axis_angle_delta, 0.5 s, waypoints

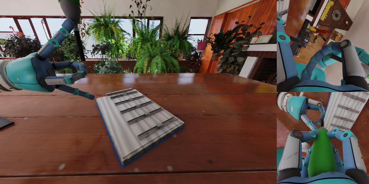R 426 -12 323, 1 1 -100, -37 -93 -1, 26, tips 0 -20 122, 20 0 122, 0 19 122, -21 0 122. L 429 -14 177, 0 -100 2, 97 0 25, 0, tips 0 6 110, 93 0 112, 0 -6 110, -92 0 112. Base. Head -24 25. Camera 162 -37 224, 83 -36 -42, -40 -92 0

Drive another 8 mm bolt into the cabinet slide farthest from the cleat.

right position: 0.0 0.0 0.1; gripper: 1.2; thumb: 0.1 3.1 -2.2; index: -4.0 -0.2 -3.4; middle: 0.3 -4.0 -3.3; ring: 3.9 -0.2 -3.2
left position: 0.0 1.7 0.0; gripper: 0.2; thumb: 0.0 0.3 0.1; index: 0.3 0.0 -0.3; middle: 0.0 -0.3 0.1; ring: -0.3 0.0 -0.3
base: 0.0 0.0 0.0
head: -0.2 0.0
